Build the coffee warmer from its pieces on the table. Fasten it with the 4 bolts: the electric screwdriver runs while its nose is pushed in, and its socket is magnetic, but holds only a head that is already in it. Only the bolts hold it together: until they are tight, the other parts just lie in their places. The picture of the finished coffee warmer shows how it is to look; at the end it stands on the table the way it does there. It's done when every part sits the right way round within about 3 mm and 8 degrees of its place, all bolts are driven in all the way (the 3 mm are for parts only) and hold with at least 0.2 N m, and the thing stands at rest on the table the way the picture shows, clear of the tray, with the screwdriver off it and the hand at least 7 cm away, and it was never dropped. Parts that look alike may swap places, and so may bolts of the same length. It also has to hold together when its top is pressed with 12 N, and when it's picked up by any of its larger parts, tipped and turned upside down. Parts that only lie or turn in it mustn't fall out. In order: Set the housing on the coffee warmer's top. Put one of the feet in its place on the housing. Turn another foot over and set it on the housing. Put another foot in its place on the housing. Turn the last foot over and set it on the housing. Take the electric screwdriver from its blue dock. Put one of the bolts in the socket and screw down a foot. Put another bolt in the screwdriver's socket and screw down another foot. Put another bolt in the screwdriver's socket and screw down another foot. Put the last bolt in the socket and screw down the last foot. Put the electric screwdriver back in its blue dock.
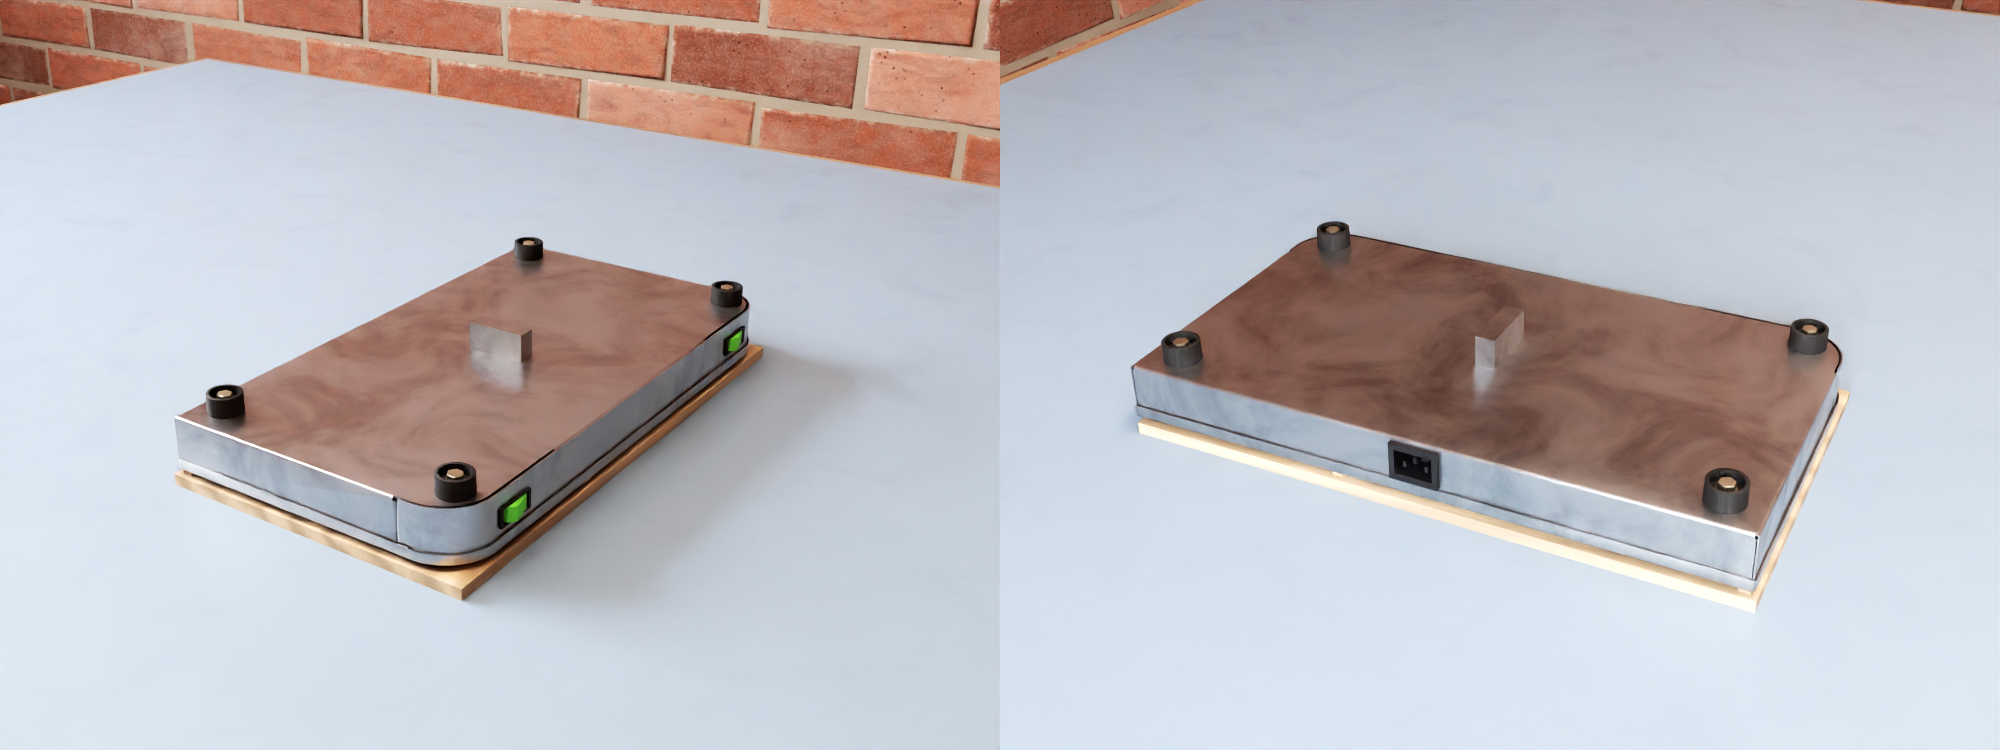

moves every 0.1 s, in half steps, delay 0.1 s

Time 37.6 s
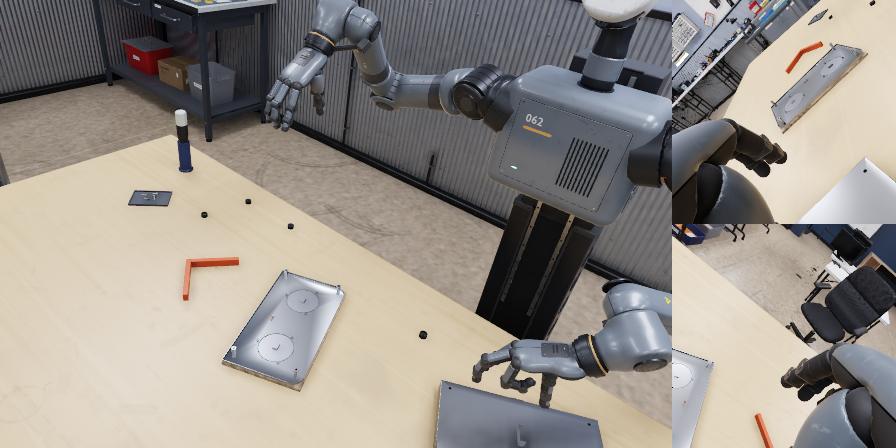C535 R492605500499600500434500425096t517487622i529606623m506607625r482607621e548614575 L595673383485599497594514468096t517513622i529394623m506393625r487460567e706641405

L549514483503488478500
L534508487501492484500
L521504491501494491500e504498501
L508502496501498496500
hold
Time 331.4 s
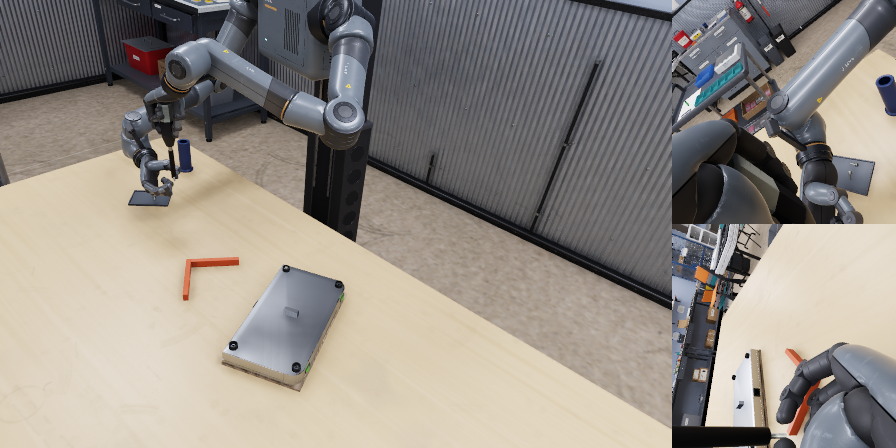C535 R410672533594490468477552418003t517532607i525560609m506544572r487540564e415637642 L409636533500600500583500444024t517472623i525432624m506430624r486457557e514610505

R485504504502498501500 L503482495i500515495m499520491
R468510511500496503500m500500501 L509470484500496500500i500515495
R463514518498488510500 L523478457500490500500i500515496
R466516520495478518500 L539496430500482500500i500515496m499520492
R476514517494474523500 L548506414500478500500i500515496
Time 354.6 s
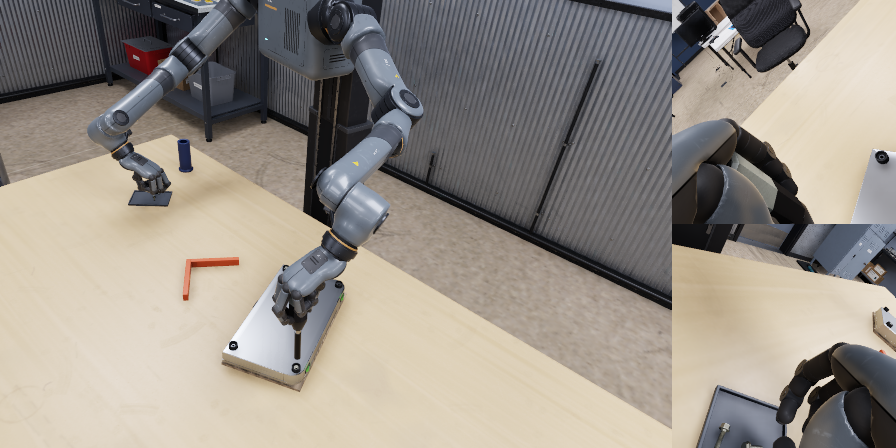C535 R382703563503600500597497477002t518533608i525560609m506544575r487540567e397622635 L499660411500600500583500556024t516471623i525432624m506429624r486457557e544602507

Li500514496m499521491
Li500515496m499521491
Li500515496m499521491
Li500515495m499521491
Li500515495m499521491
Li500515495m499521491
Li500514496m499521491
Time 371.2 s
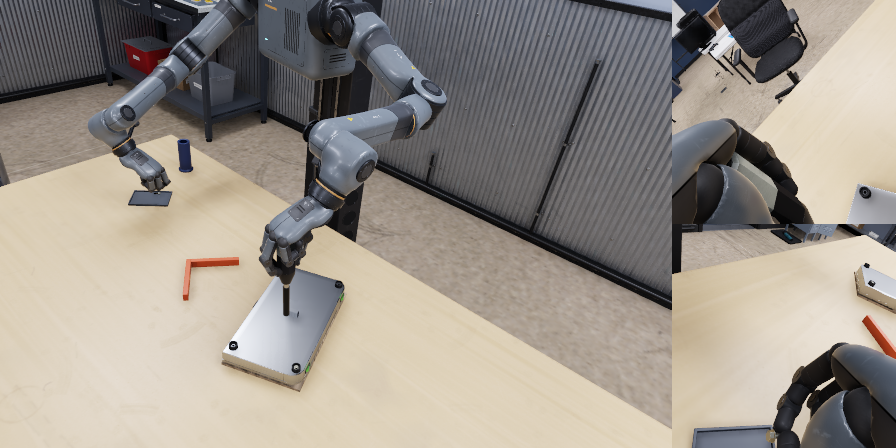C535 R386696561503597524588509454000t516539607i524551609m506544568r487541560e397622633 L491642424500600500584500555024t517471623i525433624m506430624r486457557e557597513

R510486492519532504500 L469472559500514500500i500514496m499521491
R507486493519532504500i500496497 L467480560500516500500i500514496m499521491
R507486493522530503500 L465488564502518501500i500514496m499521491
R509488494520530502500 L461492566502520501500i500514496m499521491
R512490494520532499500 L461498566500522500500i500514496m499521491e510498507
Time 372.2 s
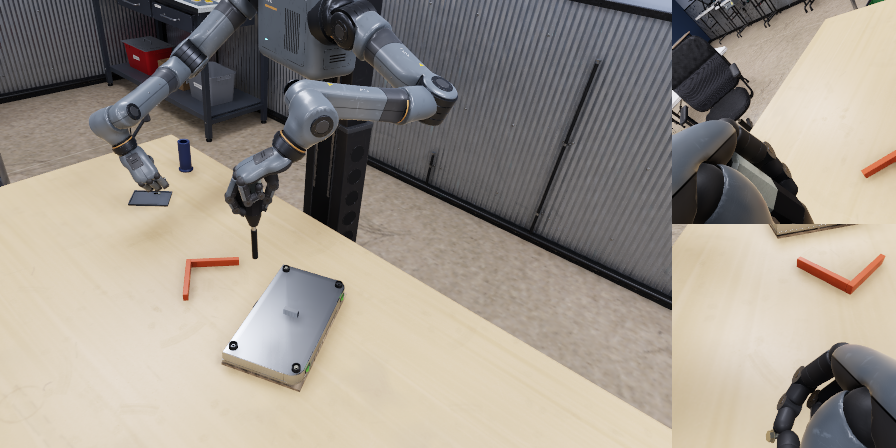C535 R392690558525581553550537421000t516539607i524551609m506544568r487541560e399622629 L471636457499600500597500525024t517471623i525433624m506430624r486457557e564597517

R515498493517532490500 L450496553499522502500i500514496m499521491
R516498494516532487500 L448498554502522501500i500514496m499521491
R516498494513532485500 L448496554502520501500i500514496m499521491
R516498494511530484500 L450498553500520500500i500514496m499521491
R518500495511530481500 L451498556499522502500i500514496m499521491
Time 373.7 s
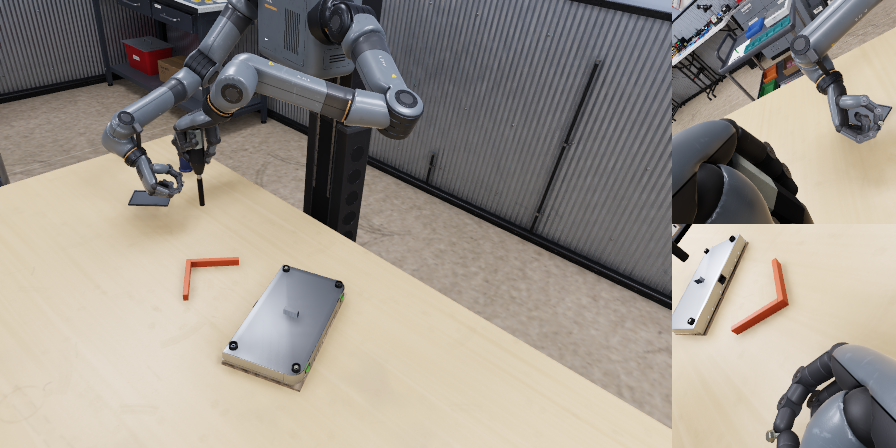C535 R409687551592533520500552415000t517539607i524551609m506544568r487541560e408631636 L434636503498600500594502467023t517471623i525433624m506430624r486457557e544603507

R523498494508530479500 L481498572500522500500i500514496m499521491
R523498494507530480500 L484498572500522500500i500514496m499521491
R523498494505530479500 L487498571502520501500i500514496m499521491
R523496494506532477500 L488498572502520501500i500514496m499521491
R526496494508532479500 L488500572502520501500i500514496m499521491
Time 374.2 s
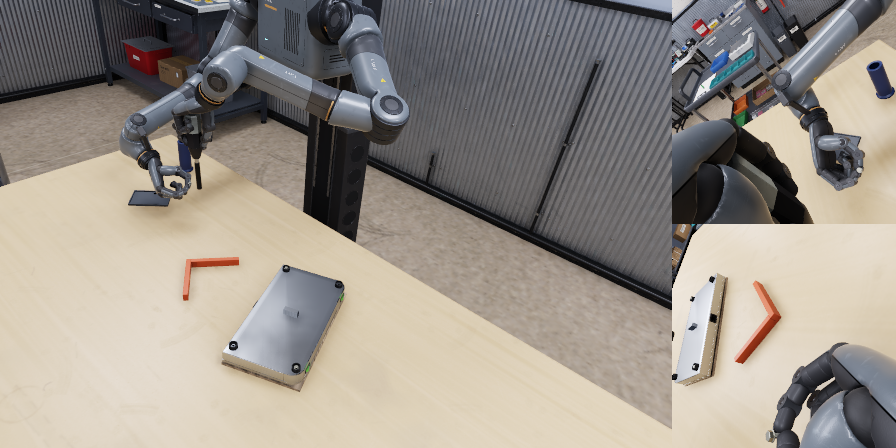C535 R415686549599516497488558419000t517539607i524551609m506544568r487541560e416637644 L429636520498600501587502451023t517471623i525433624m506430624r486457557e537606506

R525496493508530479500 L487504574502518501500i500514496m499521491
R526498491507528480500 L486508568499516502500i500514496m499521491
R527496490503522485500e523508526 L485514556499512502500i500514496m499521491
R525494488501512491500e501500523 L485518543i500512496m499521491
R515496493501504496500 L488518528502502501500i500512496m499521491
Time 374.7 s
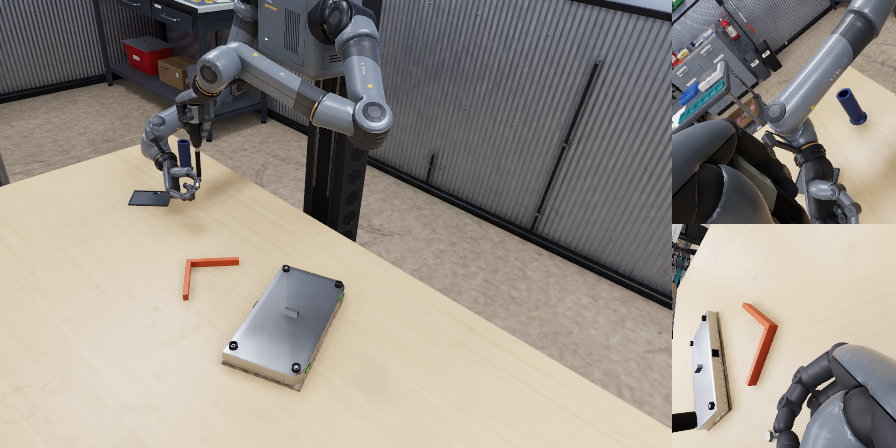C535 R421685546596498471479566428000t517539607i524551609m506544568r487541560e426642652 L426638539498600501578502437023t517471623i525434624m506430624r486457557e529610507

R507498497 L490512518i500512496m499521491
L495504507i500512496m499521491
Li500512496m499521491
Li500512496m499521491
R500500500 Li500512496
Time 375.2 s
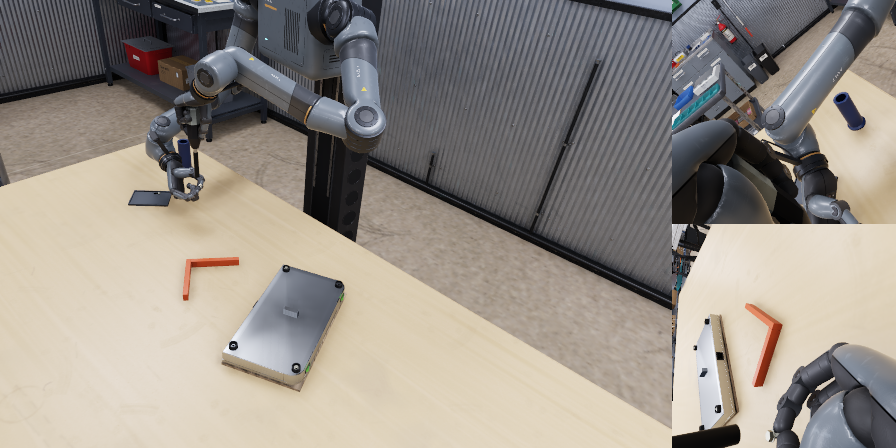C535 R424684544594496468479567429000t517539607i524551609m506544568r487541560e425642653 L423641544498600502577503436023t517471623i525434624m506430624r486457557e527612508

Li500512496
Li500512496
L502498501i500512496
Li500512496
Li500512496
Li500512496
Li500512496
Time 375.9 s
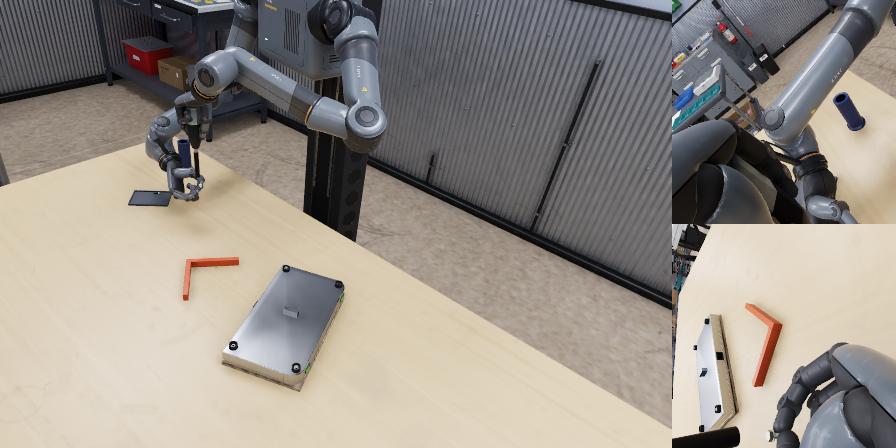C535 R424684544595496468479567429000t517539607i524551609m506544568r487541560e425642653 L423641544498600502577503436023t517471623i525434624m506430624r486457557e527612508

Li500512496
Li500512496
Li500512496
Li500512496
Li500512496
Li500512496
Li500512496
Li500512496
Li500512496
Li500512496
Li500512496
Li500512496
Li500512496
Li500512496
Li500512496
Li500512496
Li500512496
Li500512497
Li500512497
Li500512496
Li500512496
Li500512496
Li500512496
Li500512496
Li500512496
Li500512496
Li500512496
Li500512496
Li500512496
Li500512496
Li500512496
Li500512496
Li500512496
Li500512496
Li500512496
Li500512496
Li500512496
Li500512496
R502498501503500500500 L503502502i500512496
R500496503507500497500 L507508505i500512496
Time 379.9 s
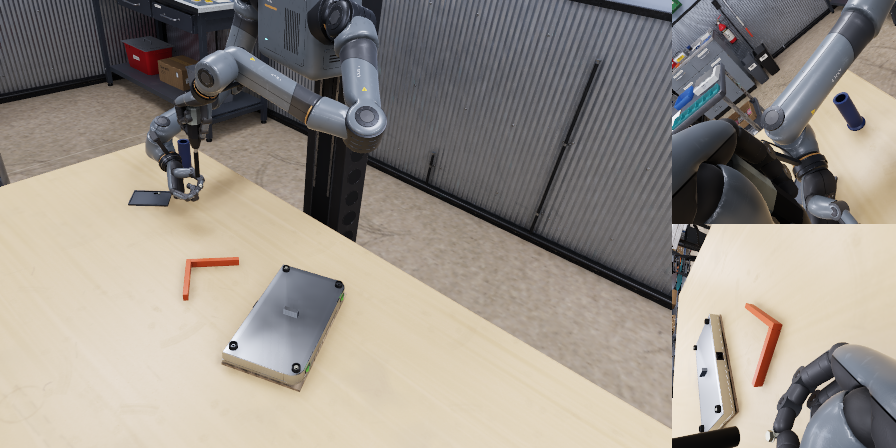C535 R424684544595496468479567429000t517539607i524551609m506544568r487541560e425642653 L423641544498600502577503436023t517471623i525434624m506430624r486457557e527612508

R500494503510500497500 L508512506i500512496
R502492501508500499500 L507510505i500512496
R502492501508500499500 L503506502i500512497
R500494503510500497500 L500504500i500512497
R500494500507500497500 L500502500i500512496
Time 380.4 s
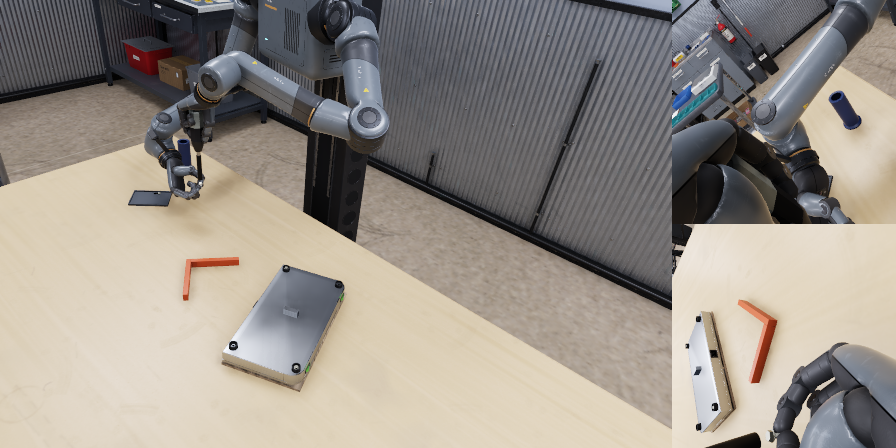C535 R424683545594496467480572433000t517539607i524551609m506544568r487541560e425641654 L425644545498600502577503436023t517471623i525434624m506430624r486457557e529613509

Li500512496
R500498500 Li500512496
Li500512496
Li500512496
Li500512496
L500500500i500512496
L500502500i500512496
L502504501i500512496
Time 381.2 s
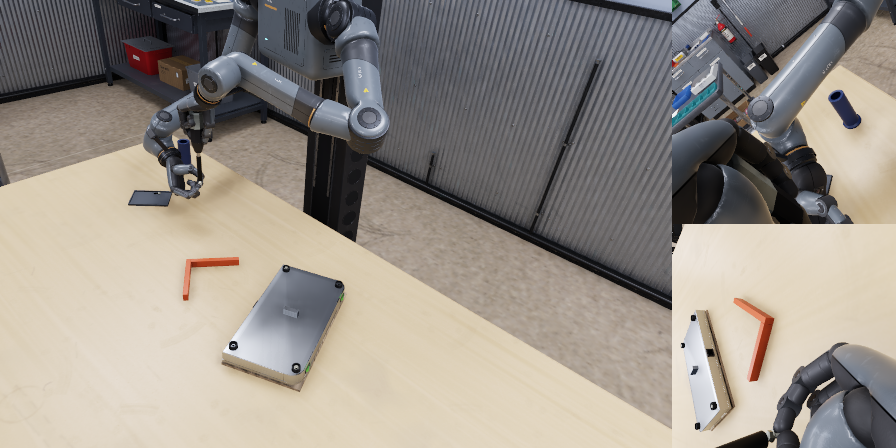C535 R424682545594496467481574436000t517539607i524551609m506544568r487541560e424641655 L425645545498600502577503436023t517471623i525434624m506430624r486457557e529613509

Li500512496
L500500500i500512496
Li500512496
L498498499i500512496
L500498497i500512496
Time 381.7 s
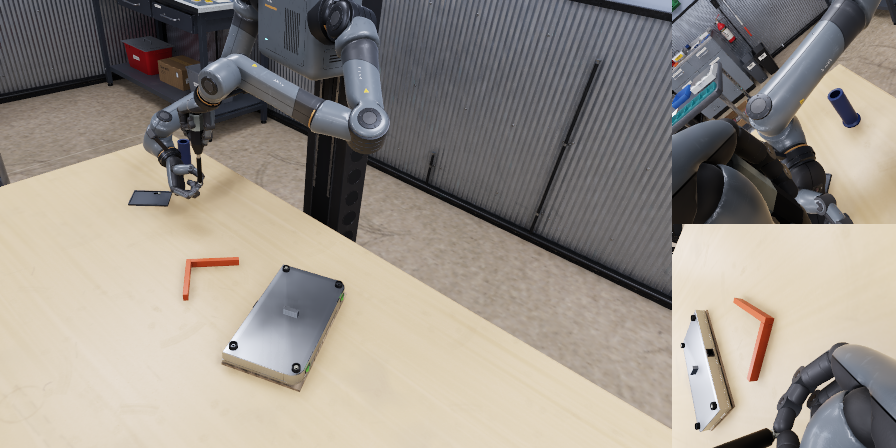C535 R424682545594496467481574436000t517539607i524551609m506544568r487541560e424641655 L425646545498600502577503436023t517471623i525434624m506430624r486457557e529614509

Li500512496
L501498498i500512496
R500500500493500503500 Li501512497
R500500500487500505500 L500500500i501512497
R501500498482500505500 Li500512496
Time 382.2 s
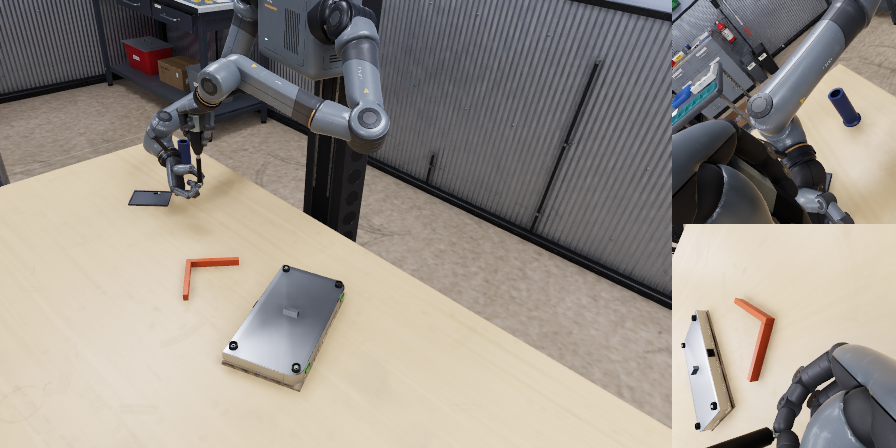C535 R424682545594496467480573435000t517539607i524551609m506544568r487541560e424641655 L425646544498600502577503436023t517471623i525434624m506430624r486457557e529613509

R500500497482500505500 Li500512496m499522490
R500498497481500506500 L500498503i500512496
R500500497481500506500 Li501512496
R500500497484500506500 Li501512497
R500498497488500504500 L500498503i501512497
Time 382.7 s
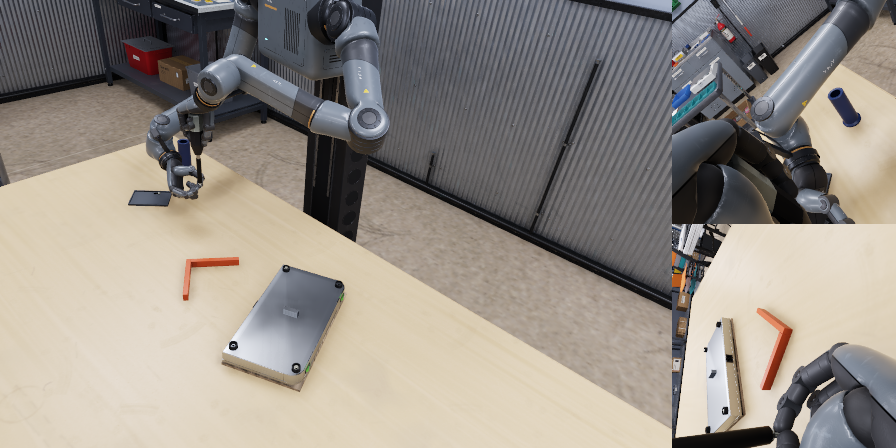C535 R424682544595496468477560424000t517539607i524551609m506544568r487541560e426642654 L424646545498600502577503436023t517471623i525434624m506430624r486457557e529614509

Li501512497
R502500501 L502494501i501512496
Li501512496
L500494500i501512496
Li501512496
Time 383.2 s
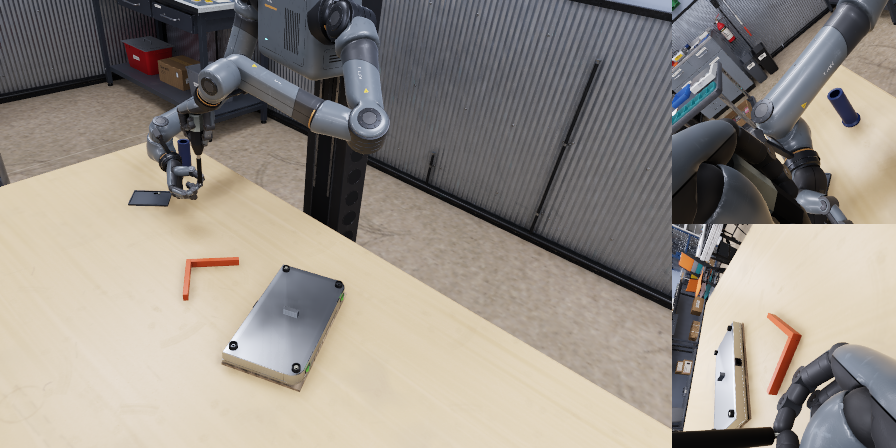C535 R424682544595495468476555420000t517539607i524551609m506544568r487541560e427642653 L425646545498600502577503436023t517471623i525434624m506430624r486457557e529614509

Li501512496
Li501512496
Li501512496
Li501512496
Li501512496
Li501512496
Rt501501500i500498499 Li501512497
Rt500499500i500501500 Li501512497
Li501512496
R499502502501500498500t500498500i500502500 Li501512496
Rt500498500i500502500 Li501512496
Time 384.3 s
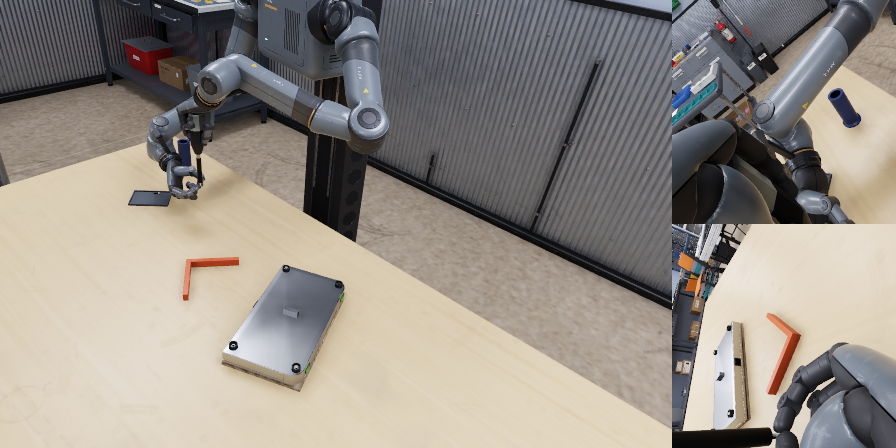C535 R424682544595495468476556420000t517538608i524552609m506544568r487541560e427642653 L425646545498600502577503436023t517471623i525434624m506430624r486457557e529613509

Rt500496500i500504500 Li501512497
Rt500494500i501508500m500500503r500499503 Li501512497
Rt500496500m500500504r500499504 Li501512496
Ri500504500m500500505r500499505 Li501512496
Li501512496
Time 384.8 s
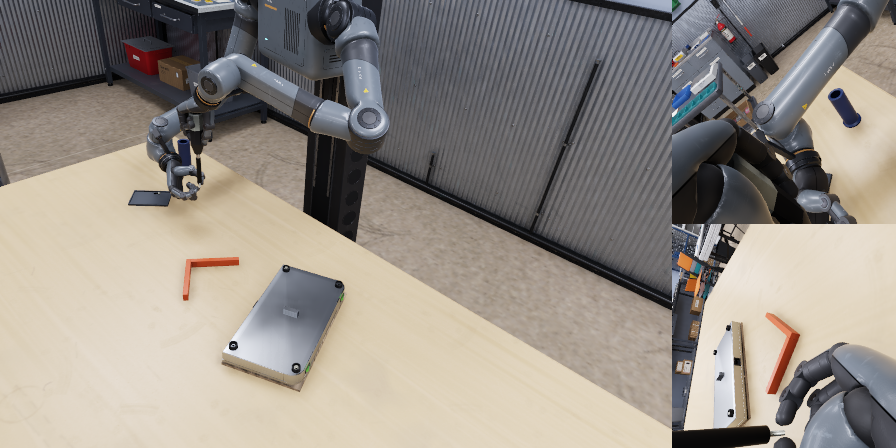C535 R424682544595495468476556421003t517532607i525560609m506544571r487540563e427642653 L425646545498600502577503436023t517471623i525434624m506430624r486457557e529613509

R489502505500500503500m500500502r500500502 L502488497i501512496
R472508512 L506472492500502500500i501512496
R455512519504498512500 L517472468500504500500i501512497
R448512525504496525500m500500501 L532486437500508500500i501512497
R452508527506494533500 L545498419501510498500i501512497
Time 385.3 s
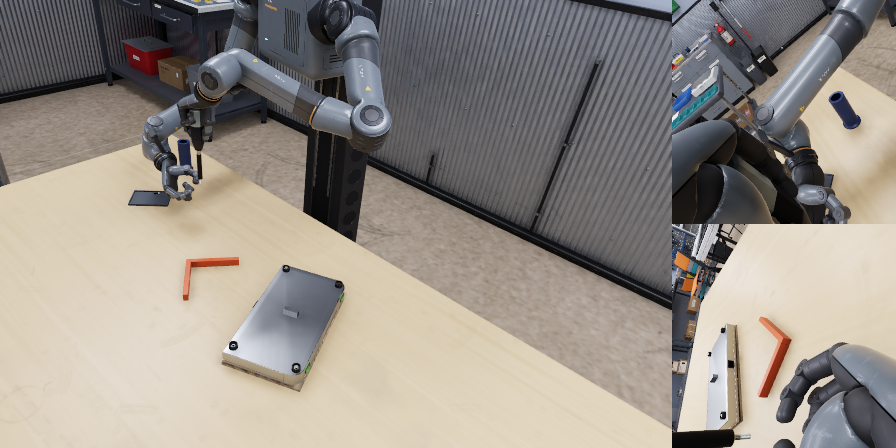C535 R418684546595499469475556421004t517532607i525561609m506544574r487540566e424641653 L426642542498600502576503435023t517471623i525434624m506430624r486457557e530611508

R461504524506492536500 L553500415501512498500i501512496
R466502525508492537500 L556500417500512500500i501512496
R464502526507494539500 L558502421498512499500i501512496
R466504527507494539500 L561502423500512497500i501512496
R466502525506494536500i500499500 L564502426500512497500i501512496
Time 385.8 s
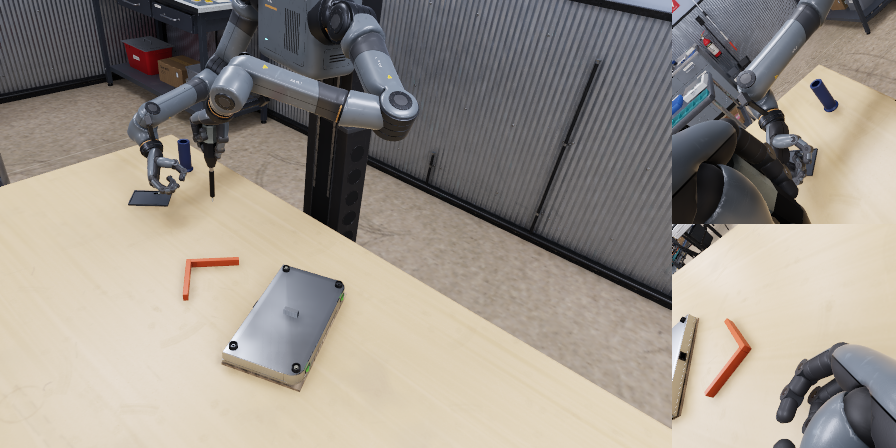C535 R407686553591533476461550422004t517532607i525561609m506544575r487540566e418639660 L440642520498600503568503427023t517471623i525434624m506430624r486457557e543602507

R467502523506492536500t500501500 L569502429500512500500i501511497
R467504523508492537500 L574502432501512498500i501511497
R467506523508494537500 L580502439500512497500i501511497
R468506524505494538500 L582504445500512497500i501512496
R470508525505492538500 L586504448500512497500i501512496
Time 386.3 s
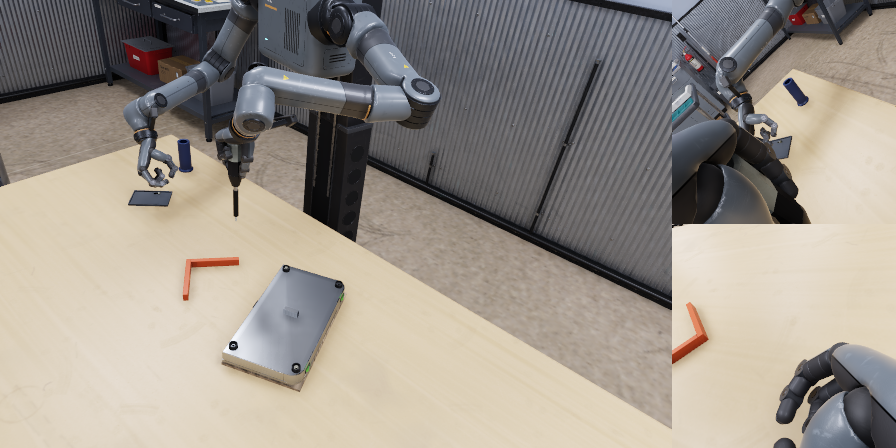C535 R397689560576563484450540423003t517533607i525560609m506544575r487540566e414636666 L459643502498600503560504420023t517471623i525434624m506430624r486457557e554595510

R471510524505492538500 L589502450500512497500i501512496
R471514521504494537500 L590502456500512497500i501511497
R473516520504494537500 L592504462500512497500i501511497
R472516522505494538500 L593504468500512497500i501511497
R476516520502492538500 L597502473500512497500i501512497
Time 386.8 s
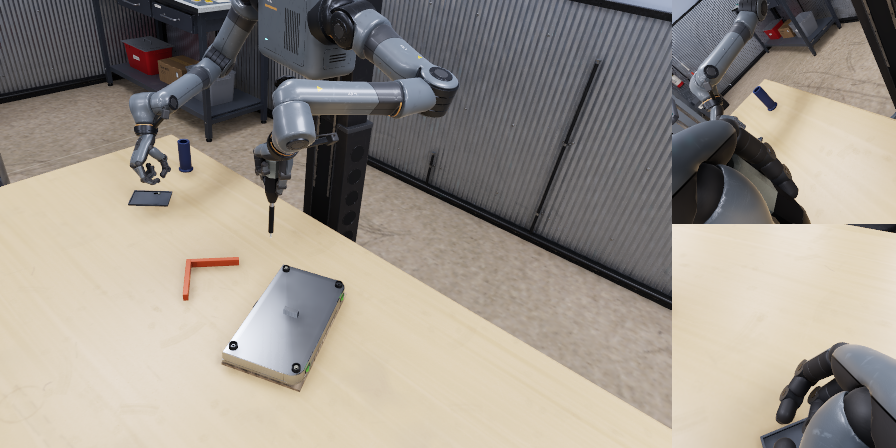C535 R388693566550586491444525421003t517533607i525560609m506544575r487540566e413634672 L482644489499600503551503414023t517471623i525434624m506430624r486457557e564590515

R476520520502492538500 L598506478501512498500i501512497
R476524520502494538500 L597512480501512498500i501512496
R475526519502494538500 L592524477500512497500i501512496
R479528517501492537500 L586538472501512496500i501511496
R481524513500494532500 L572552470501512496500i501511497
